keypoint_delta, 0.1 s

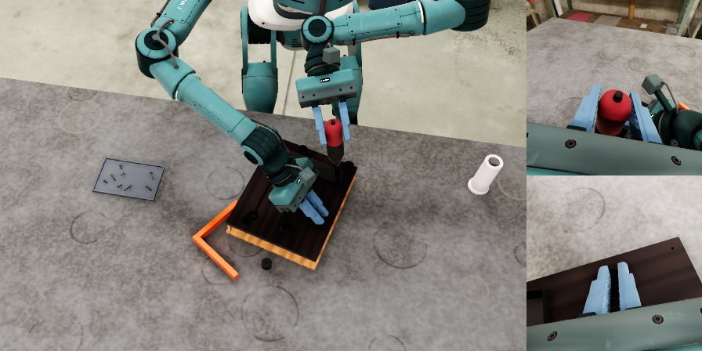R 125 1004 544, 60 72 -35, -50 -1 -87, 11. L 140 818 612, 16 41 -90, -97 21 -7, 34. Base. Camera 1830, 0 84 54, 100 0 0

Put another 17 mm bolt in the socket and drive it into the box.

R502515499500503507495504499 L490503498521499503473509498 B500500500
